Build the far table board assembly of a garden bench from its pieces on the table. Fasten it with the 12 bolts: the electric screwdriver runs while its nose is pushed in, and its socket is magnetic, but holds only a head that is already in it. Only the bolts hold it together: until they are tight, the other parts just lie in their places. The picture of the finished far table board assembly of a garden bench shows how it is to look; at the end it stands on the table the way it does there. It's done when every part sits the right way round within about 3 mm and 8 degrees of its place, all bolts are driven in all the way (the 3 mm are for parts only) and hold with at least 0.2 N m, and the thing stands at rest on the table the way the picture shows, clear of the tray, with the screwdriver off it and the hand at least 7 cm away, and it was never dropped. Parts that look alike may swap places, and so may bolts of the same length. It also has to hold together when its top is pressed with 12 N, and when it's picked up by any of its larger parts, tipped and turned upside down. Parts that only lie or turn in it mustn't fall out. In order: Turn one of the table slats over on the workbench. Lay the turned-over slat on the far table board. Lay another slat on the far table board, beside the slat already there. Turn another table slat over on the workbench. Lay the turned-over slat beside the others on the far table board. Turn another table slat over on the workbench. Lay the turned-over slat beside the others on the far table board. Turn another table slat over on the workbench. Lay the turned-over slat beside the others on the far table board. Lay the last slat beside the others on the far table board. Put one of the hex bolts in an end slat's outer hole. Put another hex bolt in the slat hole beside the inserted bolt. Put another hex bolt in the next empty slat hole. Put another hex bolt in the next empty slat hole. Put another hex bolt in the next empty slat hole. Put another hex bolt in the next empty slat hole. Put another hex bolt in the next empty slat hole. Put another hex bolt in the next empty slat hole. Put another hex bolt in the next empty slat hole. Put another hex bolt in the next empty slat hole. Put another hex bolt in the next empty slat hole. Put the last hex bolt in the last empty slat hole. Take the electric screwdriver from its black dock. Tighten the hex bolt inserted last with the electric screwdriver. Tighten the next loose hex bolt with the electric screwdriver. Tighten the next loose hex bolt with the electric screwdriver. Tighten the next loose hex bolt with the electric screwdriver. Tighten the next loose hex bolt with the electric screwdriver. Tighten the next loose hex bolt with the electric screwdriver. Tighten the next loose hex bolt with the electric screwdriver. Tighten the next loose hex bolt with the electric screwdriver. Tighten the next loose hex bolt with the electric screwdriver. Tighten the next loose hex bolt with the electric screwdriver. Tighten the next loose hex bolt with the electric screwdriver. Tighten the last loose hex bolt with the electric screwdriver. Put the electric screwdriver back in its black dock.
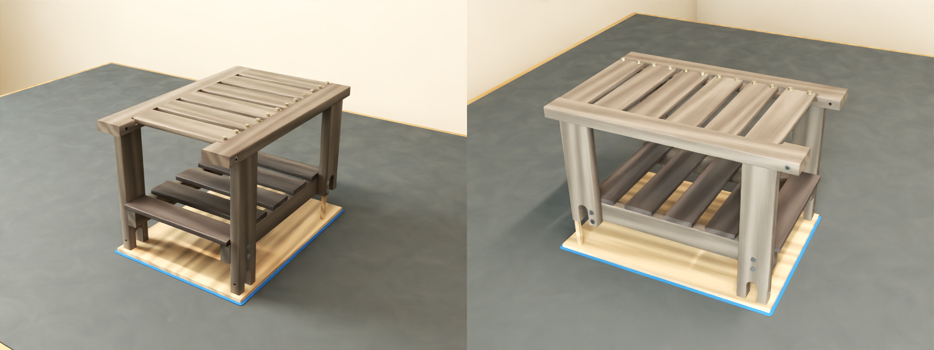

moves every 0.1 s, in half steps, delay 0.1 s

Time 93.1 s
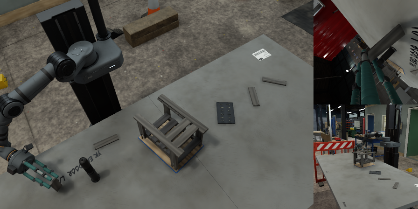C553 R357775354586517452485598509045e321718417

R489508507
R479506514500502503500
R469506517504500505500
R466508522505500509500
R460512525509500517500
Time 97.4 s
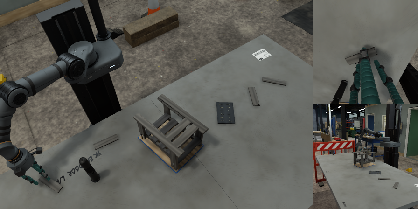C553 R332799367516598491402517510066e344685409

R511486489496426515500
R511486489498426516500
R510488490499428514500
R511488489500426513500
R510488490501428511500
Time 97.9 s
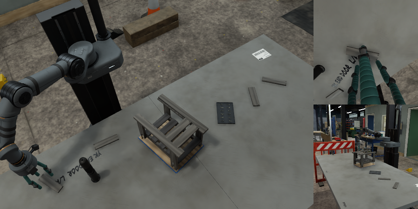C553 R336795364507600497418503443072e351682406

R510490490503432512500
R511502493503444510500
R509516495504462505500
R502518497502480501500
hold
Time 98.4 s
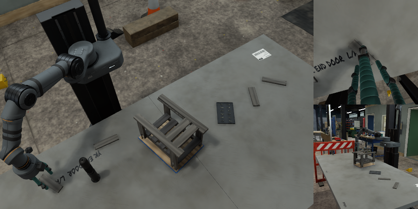C553 R338796363500600501450501413072e355683403

hold
hold
hold
hold
hold
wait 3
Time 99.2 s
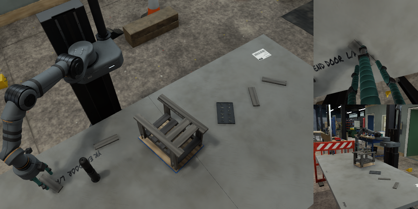C553 R338796362501600500450500413072e355683403

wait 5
R500504500
R501518498
R502530497
R502538497
R501536498499498502500
R500530500
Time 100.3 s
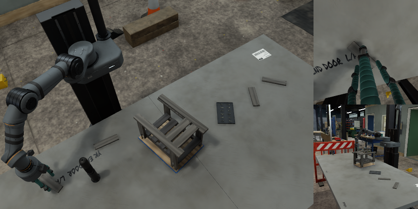C553 R338803362501600500450501413072e354689401

R500522500
R500514500
R500508500
R500504500
hold
